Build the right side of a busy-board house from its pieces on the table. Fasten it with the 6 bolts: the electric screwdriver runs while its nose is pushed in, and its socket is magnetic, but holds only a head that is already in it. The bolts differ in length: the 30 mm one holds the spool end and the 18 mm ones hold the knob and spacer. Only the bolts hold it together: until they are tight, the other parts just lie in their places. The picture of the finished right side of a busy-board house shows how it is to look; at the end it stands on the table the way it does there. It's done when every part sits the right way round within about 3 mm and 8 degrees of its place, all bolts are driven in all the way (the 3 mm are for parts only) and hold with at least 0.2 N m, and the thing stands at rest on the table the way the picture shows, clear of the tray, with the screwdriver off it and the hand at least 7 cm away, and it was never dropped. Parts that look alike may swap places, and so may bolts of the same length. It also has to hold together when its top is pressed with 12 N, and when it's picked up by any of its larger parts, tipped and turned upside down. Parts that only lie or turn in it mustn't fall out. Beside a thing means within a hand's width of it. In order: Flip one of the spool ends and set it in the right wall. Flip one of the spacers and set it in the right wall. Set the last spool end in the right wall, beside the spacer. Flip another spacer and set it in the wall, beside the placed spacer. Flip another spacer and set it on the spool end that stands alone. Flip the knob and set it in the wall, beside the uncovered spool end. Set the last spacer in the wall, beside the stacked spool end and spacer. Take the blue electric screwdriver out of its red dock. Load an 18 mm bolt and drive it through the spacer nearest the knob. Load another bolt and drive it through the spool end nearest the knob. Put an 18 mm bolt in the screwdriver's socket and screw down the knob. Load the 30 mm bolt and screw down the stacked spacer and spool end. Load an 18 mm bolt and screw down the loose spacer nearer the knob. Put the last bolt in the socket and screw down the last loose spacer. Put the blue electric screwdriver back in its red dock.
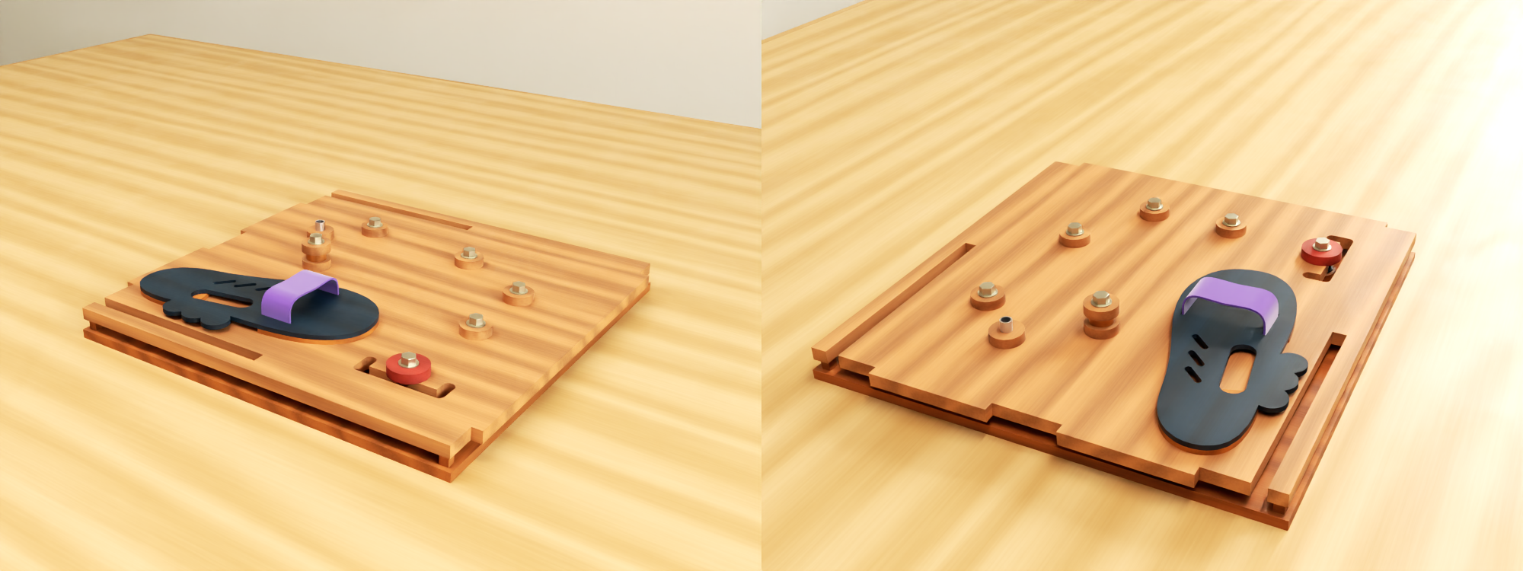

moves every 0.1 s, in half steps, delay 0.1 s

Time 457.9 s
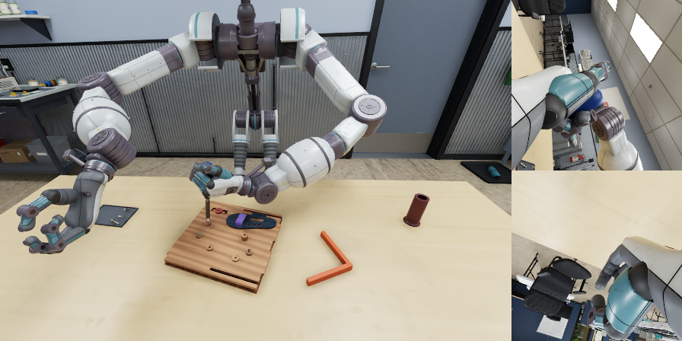C532 R391578319476479405513596476001t524542633i527574635m509554593e349545472 L449576386419449527532499595000t586383598i531457589m507458574e593567445

R496532500516518471500
R498532502516518473500
R502534504516516473500
R507538508516516471500
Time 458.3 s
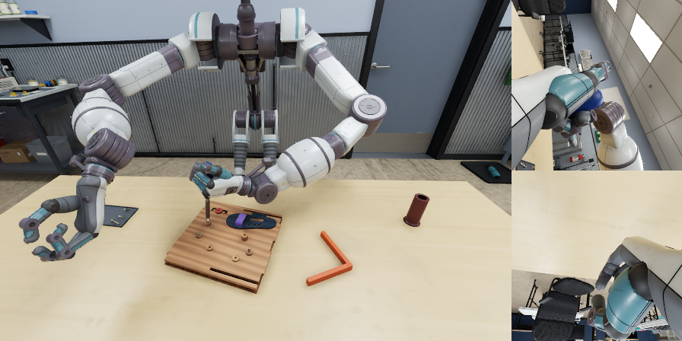C532 R390586320461497408530594484001t524542633i527574635m509554593e352546469 L449576386419449527532499595000t586383598i531457589m507458574e593567445

R509538509516518471500
R513538509518516473500
R515538511518516473500
R515536513518516473500e511502487 L500498500
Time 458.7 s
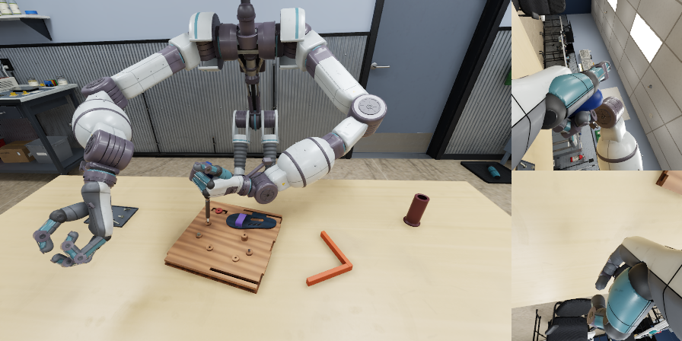C532 R392596322451517415548587490001t524542633i527574635m509554593e355548466 L449576386419449527532499595000t586383598i531457589m507458574e593567445

R519534515518516473500
R521532517518516473500
R525530516518516473500
R527532518520514472500
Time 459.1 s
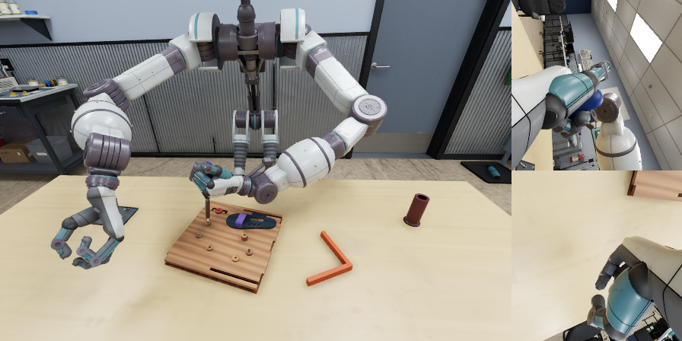C532 R396604326447539425564576494001t524542633i527574635m509554593e358550464 L449576386419449527532499595000t586383598i531457589m507458574e593567445

R531528518520514472500
R533526520520514472500
R538524521520514472500
R540526523522514474500
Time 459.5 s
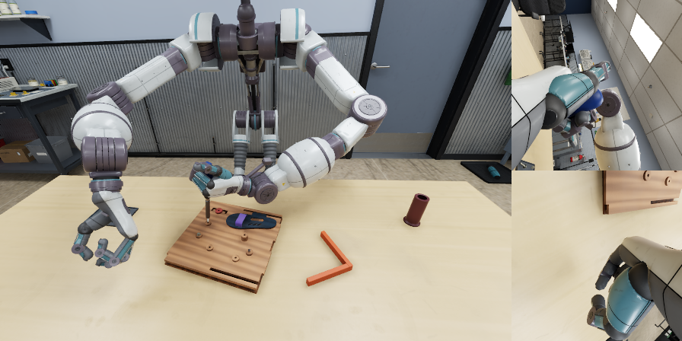C532 R404611331450560437578562497001t524542633i527574635m509554593e362552462 L449576386418449527532499595000t586383598i531457589m507458574e593567445

R540524525522512474500
R542520525522512472500
R542516527522512472500
R544512527524512474500
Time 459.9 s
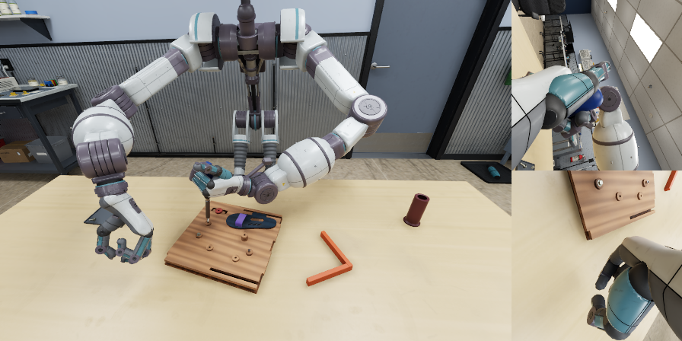C532 R414616338459578453589545498001t524542633i527574635m509554593e365555460 L449576386418449527532499595000t586383598i531457589m507458574e593567445

R544510527524510474500
R550506528524508474500e517506491
R550504528524508474500
R548498529524510474500
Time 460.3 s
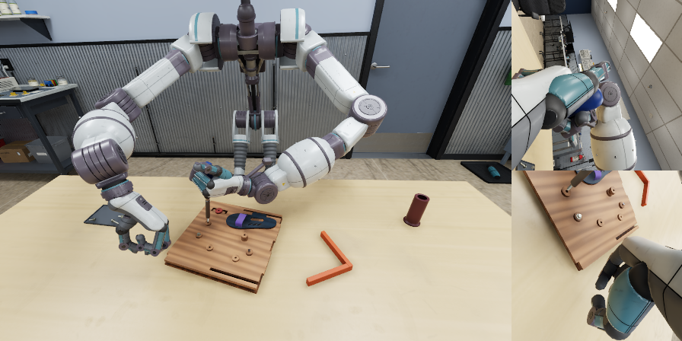C532 R425618345473592471596528498001t524542633i527574635m509554593e369557458 L449576386419449527532499595000t586383598i531457589m507458574e593567445

R550500532526508474500
R552498530526508474500
R550500528524508474500
R546506529522506476500
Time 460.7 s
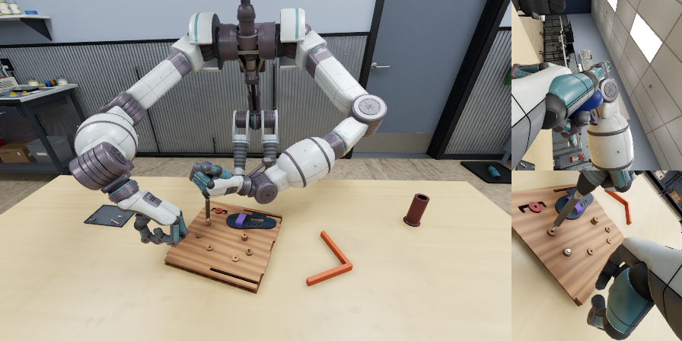C532 R437619352490599490599509495001t524542633i527574635m509554593e374561457 L449576386419449527532499595000t586383598i531457589m507458574e593567445

R538516525519506481500
R521526513511504489500
R506530504
R500520500
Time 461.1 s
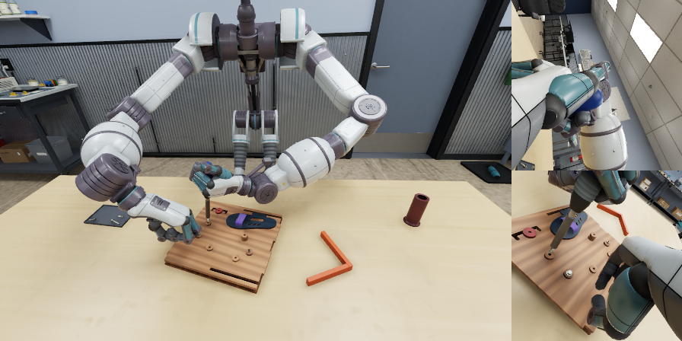C532 R443624356499600500600501493001t524542633i527574635m509554593e377565457 L449576386418449527532499595000t586383598i531457589m507458574e593567445

hold
hold
hold
hold
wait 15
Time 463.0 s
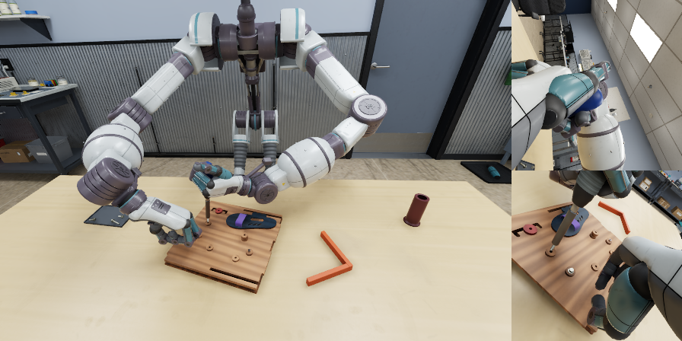C532 R442624356499600500600501493001t524542633i527574635m509554593e377565457 L449576386418449527532499595000t586383598i531457589m507458574e593567445

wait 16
L498500502
L496504502
L496504500
L498502500
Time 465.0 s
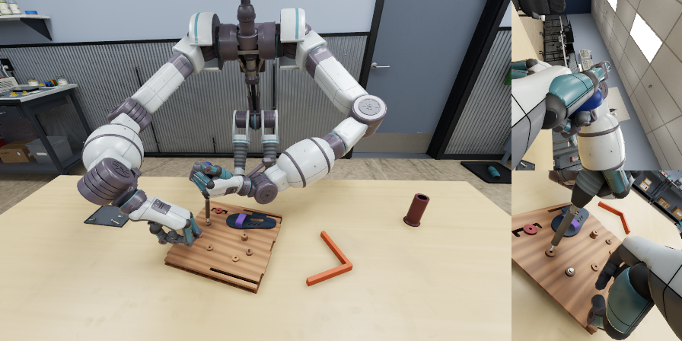C532 R442624356499600500600501493001t524542633i527574635m509554593e377565457 L448577387419449527532499595000t586383598i531457589m507458574e592567445

L500502500
hold
L500502500
hold
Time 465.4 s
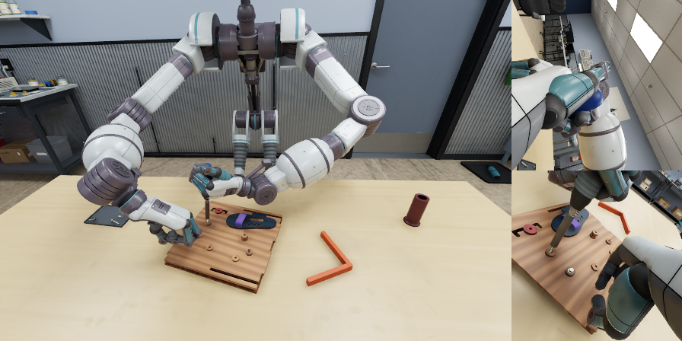C532 R442624356499600500600501493001t524542633i527574635m509554593e377565457 L448578387419449527532499595000t586383598i531457589m507458574e592568445

L500502500
L502500500
hold
L504500500
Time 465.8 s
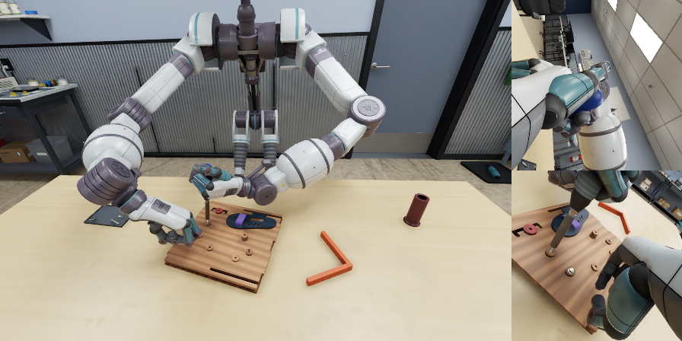C532 R442624356499600499600501493001t524542633i527574635m509554593e377565457 L448578387418449527532499595000t586383598i531457589m507458574e592568445

hold
L502500500
hold
L500500500
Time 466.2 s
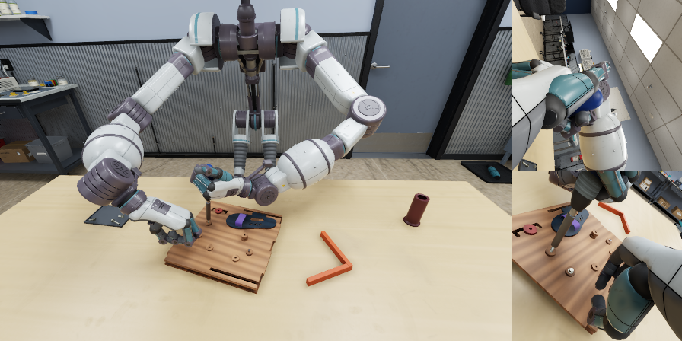C532 R442624356499600500600501493001t524542633i527574635m509554593e377565457 L449578386418449527532499595000t586383598i531457589m507458574e592568445

hold
L498500500
L496500502
L496500502
L496502502
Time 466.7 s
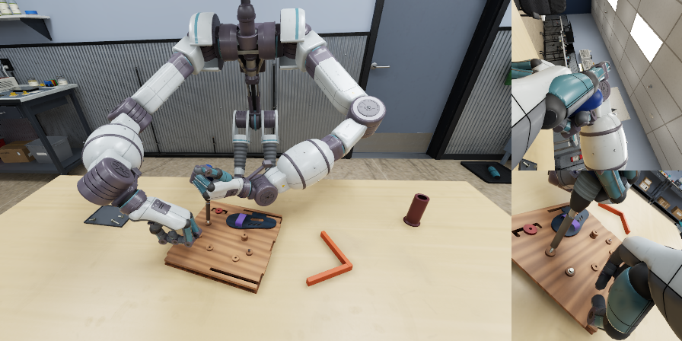C532 R442624356499600500600501493001t524542633i527574635m509554593e377565457 L449579387419449527532499595000t586383598i531457589m507458574e592568445

L498502500
L500502500
L500502500
hold
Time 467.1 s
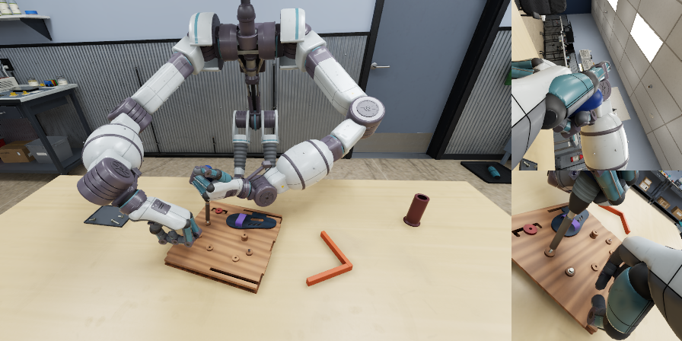C532 R442624356499600500600501493001t524542633i527574635m509554593e377565457 L448579387418449527532499595000t586383598i531457589m507458574e591568445

hold
hold
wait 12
L500502500
L498504500
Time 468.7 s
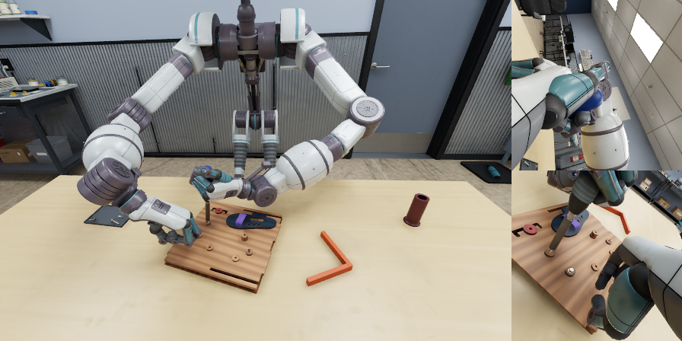C532 R442624356499600500600501493001t524542633i527574635m509554593e377565457 L448580386418449527532499595000t586383598i531457589m507458574e591569445

hold
L498500500
L500500500
L500502500
hold
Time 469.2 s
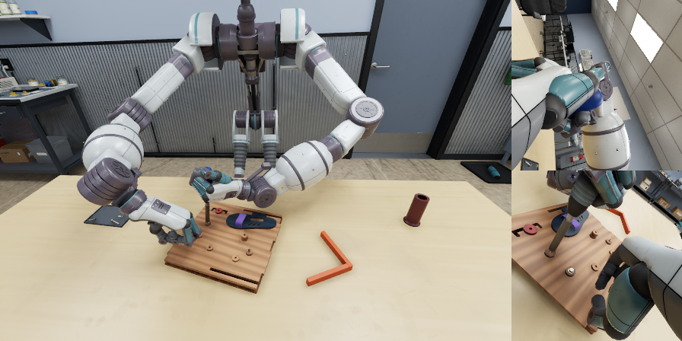C532 R442624356499600499600501493001t524542633i527574635m509554593e377565457 L448580386419449527532499595000t586383598i531457589m507458574e591569445

L502502500
hold
L504500498
hold
hold
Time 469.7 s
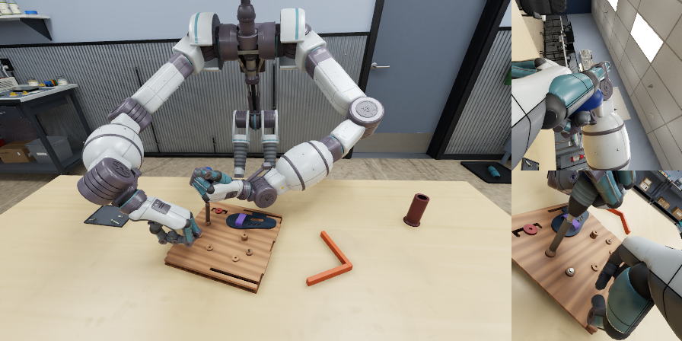C532 R442624356499600500600501493001t524542633i527574635m509554593e377566457 L449581386418449527532499595000t586383598i531457589m507458574e591569445

L498500500500500496500
L494500502498500494500
L490500505498500494500
L490500505497500492500
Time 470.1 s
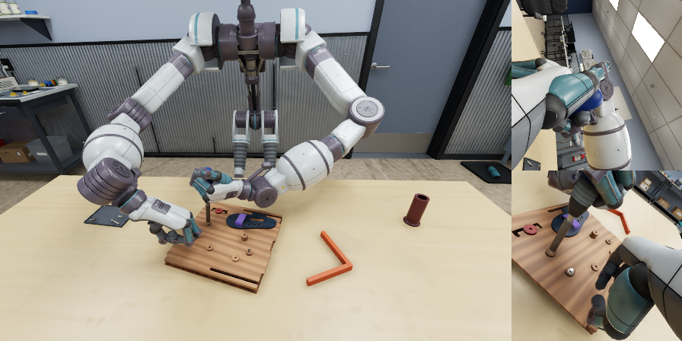C532 R442624356499600499600501493001t524542633i527574635m509554593e377565457 L448581387418451528532499595000t586383598i531457589m507458574e591569445

L490502505497500492500e500488494
L490502505498500494500
L490502505498500494500
L490502505497500492500
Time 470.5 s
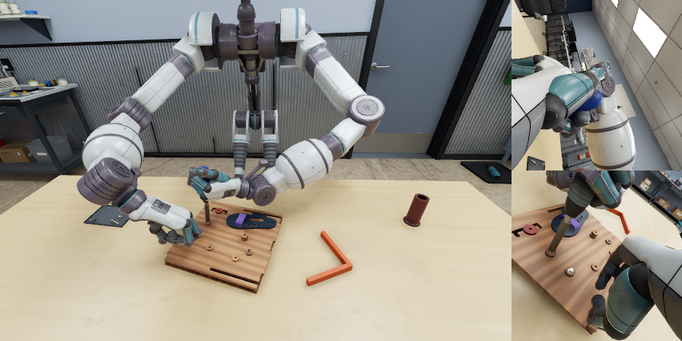C532 R442624356499600499600501493001t524542633i527574635m509554593e377565457 L445581388416454529532499595000t586383598i531457589m507458574e591567444

L490502503497500492500
L490502503498500494500
L490502503500500494500
L490504503500500494500
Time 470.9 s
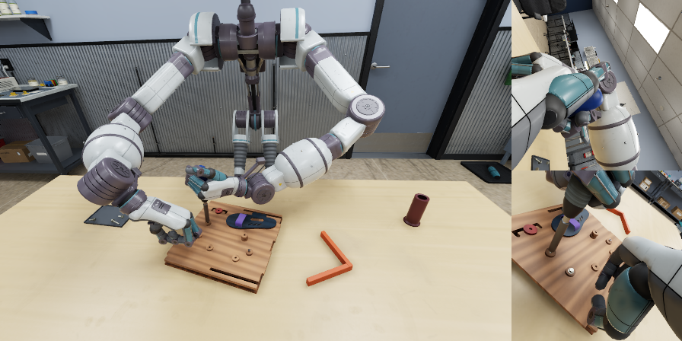C532 R442624356499600500600501493001t524542633i527574635m509554593e377565457 L443582388414459529532500595000t586383598i531457589m507458574e591566444

L490504505498500494500
L490504505498500494500
L494502502
hold
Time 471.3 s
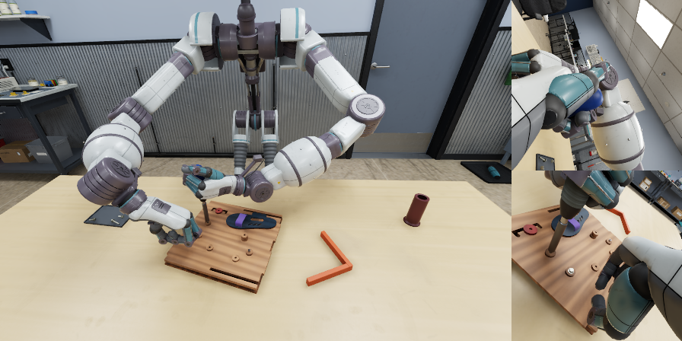C532 R442624356499600499600501493001t524542633i527574635m509554593e377565457 L441583389412463530532500595000t586383598i531457589m507458574e590566443

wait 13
L498504500
L498506502
L498508502
hold
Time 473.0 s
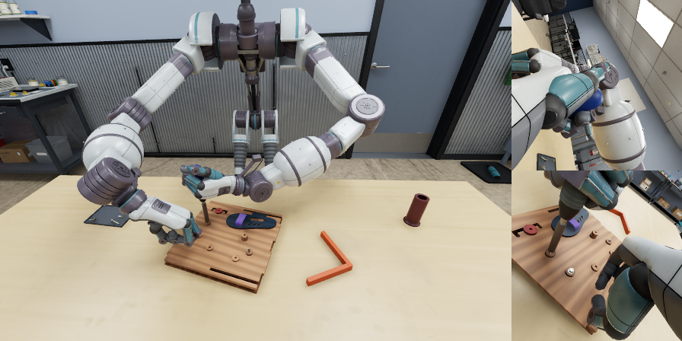C532 R442624356499600499600501493001t524542633i527574635m509554593e377565457 L441583390412464530532500595000t586383598i531457589m507458574e590566444

L500506500
L500508500
hold
hold
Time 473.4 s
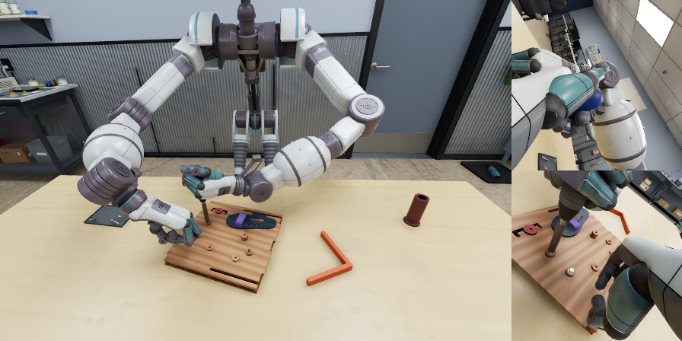C532 R442624356499600499600501493001t524542633i527574635m509554593e377565457 L440583390412464530533500595000t586383598i531457589m507458574e590566443

hold
hold
Le500538524
L500506500
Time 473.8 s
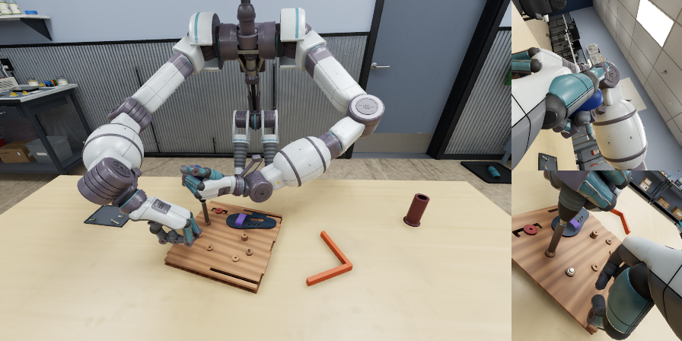C532 R442624356499600499600501493001t524542633i527574635m509554593e377565457 L440583390412464530533500595000t586383598i531457589m507458574e590569445

L502510500
hold
hold
hold
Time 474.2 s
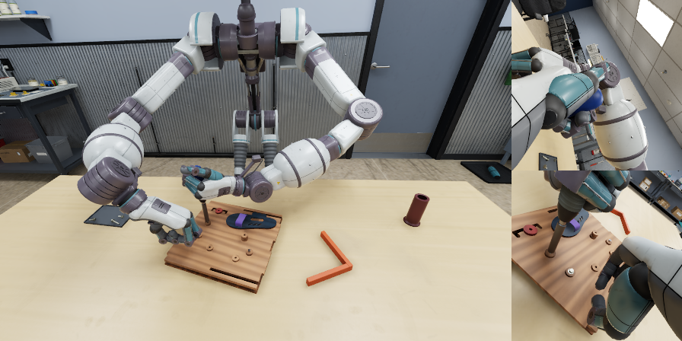C532 R442624356499600499600501493001t524542633i527574635m509554593e377565457 L440584390412464530533500595000t586383598i531457589m507458574e590570446

L502508500
L500510500
hold
hold
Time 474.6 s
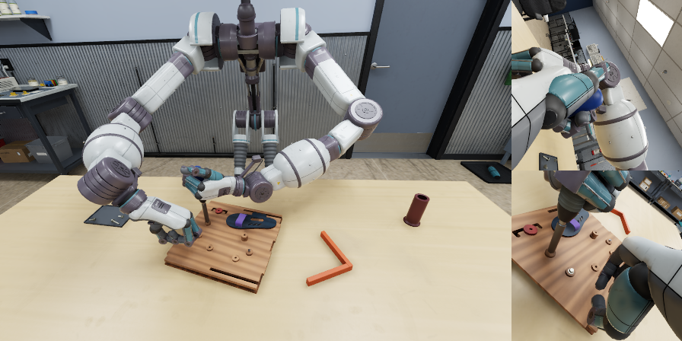C532 R442624356499600499600501493001t524542633i527574635m509554593e377565457 L440584390412464530532500595000t586383598i531457589m507458574e590571446

L502508498
hold
L500510500
L500510500
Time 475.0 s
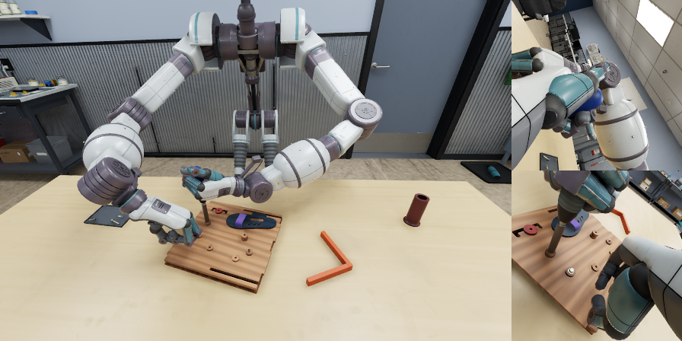C532 R442624356499600499600501493001t524542633i527574635m509554593e377565457 L440584390412464530532500595000t586383598i531457589m507458574e590571446

hold
hold
hold
hold
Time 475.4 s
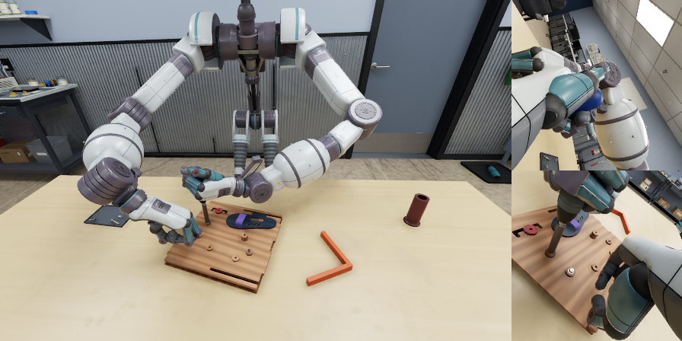C532 R442624356499600499600501493001t524542633i527574635m509554593e377565457 L440585390412464530532500595000t586383598i531457589m507458574e590571446

L500510498
hold
hold
hold
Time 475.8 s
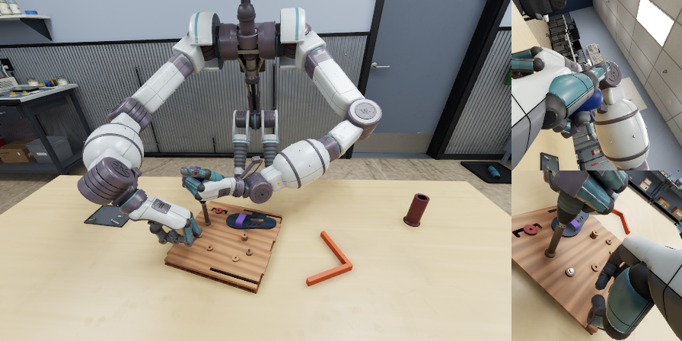C532 R442624356499600499600501493001t524542633i527574635m509554593e377565457 L440585390412464530532500595000t586383598i531457589m508458574e590571446

hold
L502510500
hold
hold
